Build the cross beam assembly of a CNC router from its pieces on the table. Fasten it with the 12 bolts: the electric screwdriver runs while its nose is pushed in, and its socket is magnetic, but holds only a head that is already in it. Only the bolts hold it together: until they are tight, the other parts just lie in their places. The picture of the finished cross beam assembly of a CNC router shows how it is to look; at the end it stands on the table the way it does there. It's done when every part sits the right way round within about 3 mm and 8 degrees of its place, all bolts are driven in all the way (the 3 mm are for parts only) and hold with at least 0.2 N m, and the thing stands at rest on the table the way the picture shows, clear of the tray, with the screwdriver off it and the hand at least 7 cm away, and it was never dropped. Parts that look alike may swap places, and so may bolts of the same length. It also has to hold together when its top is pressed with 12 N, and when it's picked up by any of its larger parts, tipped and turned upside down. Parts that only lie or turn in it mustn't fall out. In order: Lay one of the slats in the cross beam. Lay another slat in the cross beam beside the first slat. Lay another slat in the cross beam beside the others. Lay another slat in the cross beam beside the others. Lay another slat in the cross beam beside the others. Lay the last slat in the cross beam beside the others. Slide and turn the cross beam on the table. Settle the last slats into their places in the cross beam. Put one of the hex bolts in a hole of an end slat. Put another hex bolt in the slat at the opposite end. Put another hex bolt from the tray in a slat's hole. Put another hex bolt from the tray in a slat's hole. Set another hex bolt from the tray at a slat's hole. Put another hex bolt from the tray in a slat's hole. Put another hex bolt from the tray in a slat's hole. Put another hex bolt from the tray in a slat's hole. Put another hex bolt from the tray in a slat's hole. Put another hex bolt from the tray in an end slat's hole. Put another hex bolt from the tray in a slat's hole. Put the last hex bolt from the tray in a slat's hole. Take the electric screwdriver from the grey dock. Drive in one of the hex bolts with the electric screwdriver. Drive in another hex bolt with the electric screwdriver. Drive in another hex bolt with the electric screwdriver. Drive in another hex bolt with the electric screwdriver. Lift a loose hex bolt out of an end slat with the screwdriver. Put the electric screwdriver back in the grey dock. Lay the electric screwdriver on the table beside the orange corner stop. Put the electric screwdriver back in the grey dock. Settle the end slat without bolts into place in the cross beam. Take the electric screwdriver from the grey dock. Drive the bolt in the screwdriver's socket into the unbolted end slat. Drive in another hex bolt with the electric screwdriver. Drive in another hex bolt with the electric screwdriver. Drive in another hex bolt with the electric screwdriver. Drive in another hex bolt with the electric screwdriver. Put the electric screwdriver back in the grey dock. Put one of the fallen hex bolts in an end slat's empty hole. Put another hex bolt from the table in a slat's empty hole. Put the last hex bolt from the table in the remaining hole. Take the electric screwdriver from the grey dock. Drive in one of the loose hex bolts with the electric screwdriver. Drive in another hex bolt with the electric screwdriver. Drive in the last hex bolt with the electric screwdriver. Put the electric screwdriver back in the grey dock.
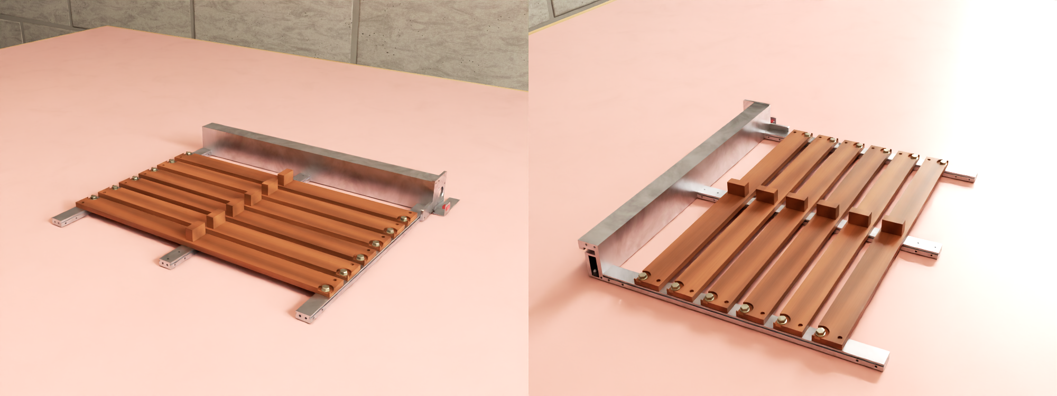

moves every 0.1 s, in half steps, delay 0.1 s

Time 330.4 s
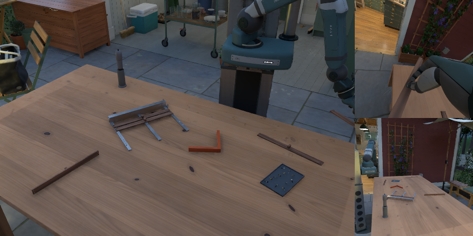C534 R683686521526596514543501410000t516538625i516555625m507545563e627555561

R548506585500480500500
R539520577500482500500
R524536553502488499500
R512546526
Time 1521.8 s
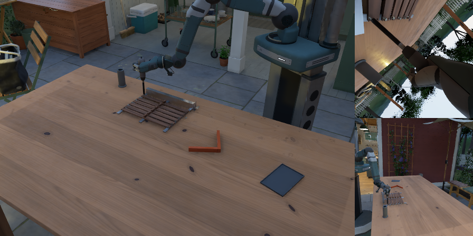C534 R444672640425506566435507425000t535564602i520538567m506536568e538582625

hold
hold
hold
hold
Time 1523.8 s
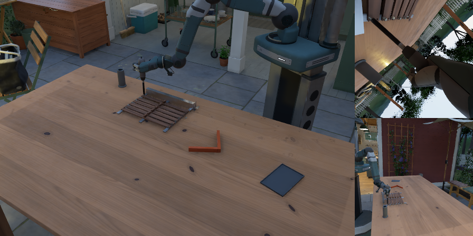C534 R444672640425506566435507425000t535564602i520538567m505536569e538582625

hold
hold
hold
hold
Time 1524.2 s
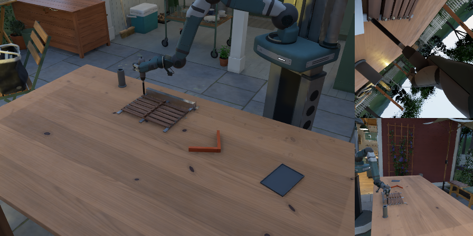C534 R444672640425506566435507425000t535564602i520538567m505536569e538582625

hold
Rm500508489
hold
hold
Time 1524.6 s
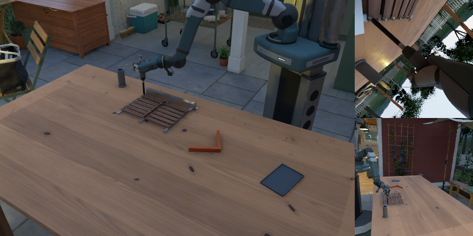C534 R444672640425506566435507425000t535564602i520538567m505536569e538582625

hold
hold
hold
hold
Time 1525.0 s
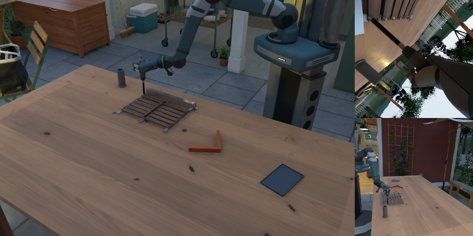C534 R444672640425506566435507425000t535564602i520538567m505536568e538582625

hold
hold
hold
hold
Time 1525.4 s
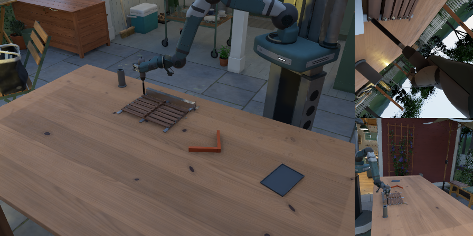C534 R444672640425506566435507425000t535564602i520538567m505536568e538582625

hold
hold
hold
R499500498
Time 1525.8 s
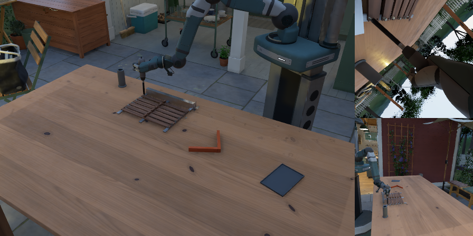C534 R444672640425506566435507425000t535564602i520538567m505536568e538582625

hold
R496498497
hold
R499498498
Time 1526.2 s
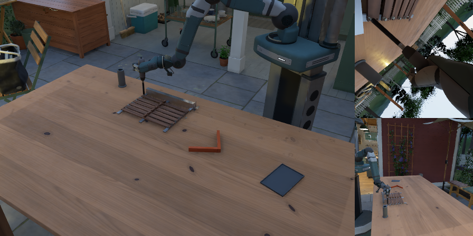C534 R443672640425506566435507425000t535564602i520538567m505536568e538583625

R499498498
R498498496
R498500496
R498500496i500507490
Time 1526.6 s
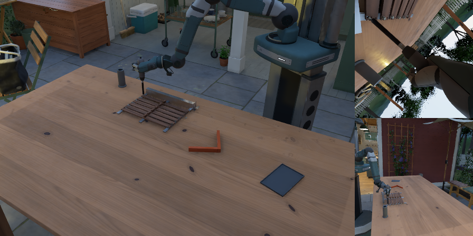C534 R443672640425506566435507424000t535564602i520538567m505536568e538583625

hold
R499498498499500498500
hold
R500498500
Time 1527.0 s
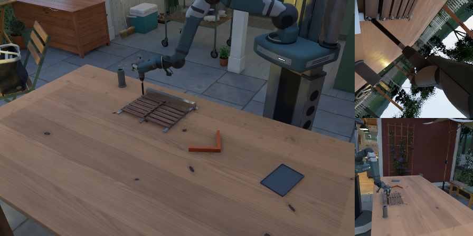C534 R442672639425506565435507424000t535564602i520538567m505536568e538583625

R503498501
hold
hold
hold
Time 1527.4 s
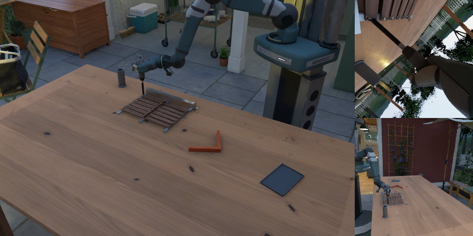C534 R443672640425506565435507424000t535564602i520538567m505536568e538582625

hold
hold
hold
hold
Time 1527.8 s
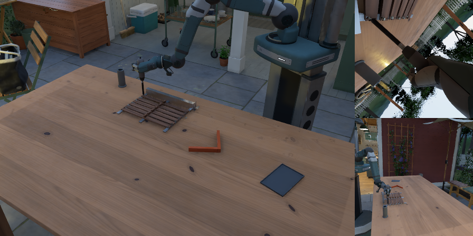C534 R443672640425506565435507424000t535564602i520538567m505536568e538582625

hold
hold
hold
hold
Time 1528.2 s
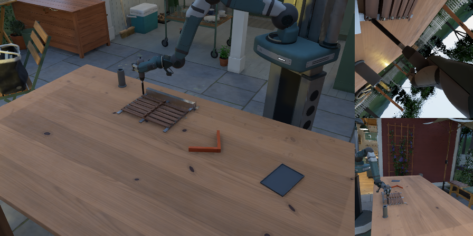C534 R443672640425506565435507424000t535564602i520538567m505536568e538582625

hold
hold
hold
hold
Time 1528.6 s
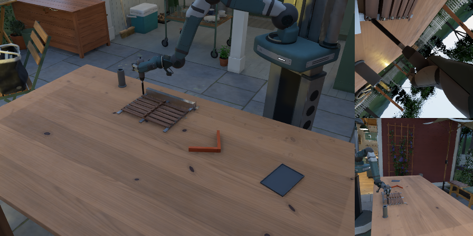C534 R443672640425506565435507424000t535564602i520538567m505536568e538582625

hold
hold
hold
hold
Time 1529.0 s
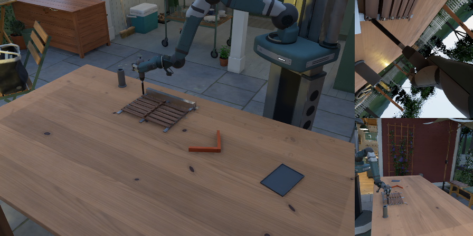C534 R443672640425506565435507424000t535564602i520538567m505536568e538582625

hold
hold
hold
hold
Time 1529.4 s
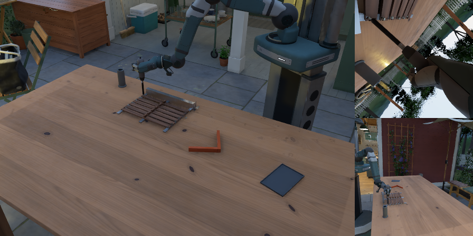C534 R443672640425506565435507424000t535564602i520538567m505536568e538582625

Ri501508491m501508490
hold
hold
hold
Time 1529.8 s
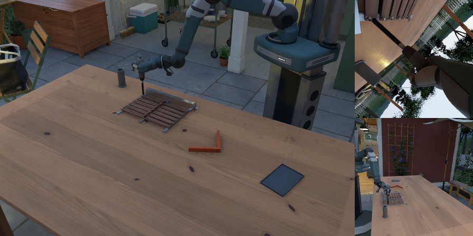C534 R443672640425506565435507424000t535564602i520538567m506536569e538582625

hold
hold
Rm500508490
Ri500507490
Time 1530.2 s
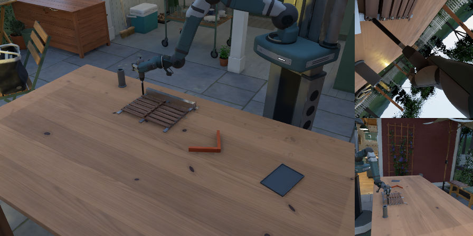C534 R443672640425506565435507424000t535564602i520538567m506536569e538582625

hold
hold
Rm499508489
hold
